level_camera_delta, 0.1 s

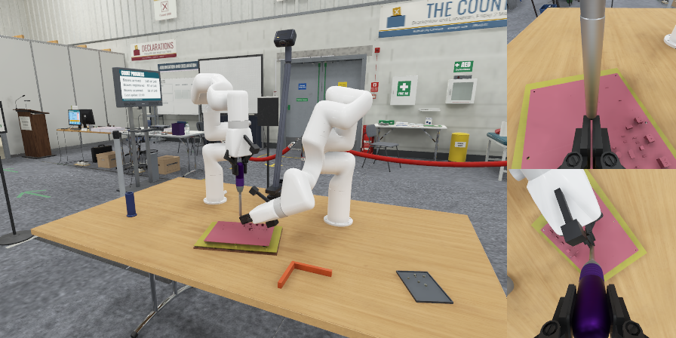R -56 256 1117, 0 100 0, -78 0 -63, 31. L -33 458 1105, -81 43 40, 44 0 90, 2. Camera 547, 0 23 97, 100 1 0

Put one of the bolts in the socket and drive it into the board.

R500500500500481500469 L500500500500500500498
